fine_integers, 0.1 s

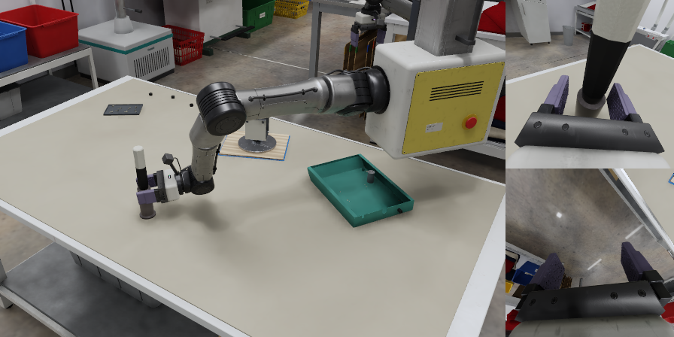R 521 -78 325, 0 0 -100, 0 100 0, 94. L 146 812 90, 9 99 -9, 100 -9 0, 64. Base. Camera -1063 837 899, 81 -24 -53, -29 -96 -1
52060,-7802,32507,6,31405,16,9400,14573,81168,8983,-13386,-12302,-12274,6394,0,0,0

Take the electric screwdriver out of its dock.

52056,-7746,32536,6,31404,27,9400,14540,80940,8943,-13414,-12308,-12253,6394,2,-2,1
